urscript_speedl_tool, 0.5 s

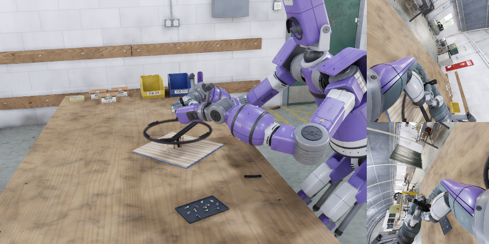R -10 385 1286, 18 -11 -98, -88 43 -21, 17, tips 15 24 125, 15 69 126, 6 43 74, -10 40 66. L -17 370 1288, -14 0 99, 92 -37 13, 1, tips 18 -34 107, 19 -55 108, 7 -44 67, -10 -41 59. Base. Camera 646, -1 32 95, 100 4 0

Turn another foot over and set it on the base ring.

speedl(in_tool([0.000, 0.000, 0.000, 0.00, 0.00, 0.00]), a=5) # right
rq_move(247) # right
set_thumb([0.000, 0.020, 0.000]) # right
set_index([0.002, -0.023, 0.000]) # right
set_middle([0.000, 0.000, 0.000]) # right
set_ring([0.000, 0.000, 0.000]) # right
speedl(in_tool([0.000, 0.000, 0.000, 0.00, 0.00, 0.00]), a=5) # left
rq_move(255) # left
set_thumb([0.000, 0.000, 0.000]) # left
set_index([0.000, 0.000, 0.000]) # left
set_middle([0.000, 0.000, 0.000]) # left
set_ring([0.000, 0.000, 0.000]) # left
set_base([0.000, 0.000, 0.000])
